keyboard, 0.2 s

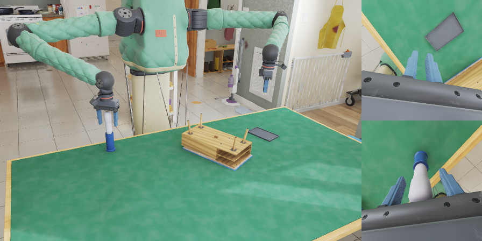R -333 619 1310, 0 100 0, -97 0 24, 70. L 486 534 1610, 0 100 0, -21 0 -98, 17. Base. Camera 766, 1 42 91, 100 -2 0

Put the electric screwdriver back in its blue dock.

R> a1 r34
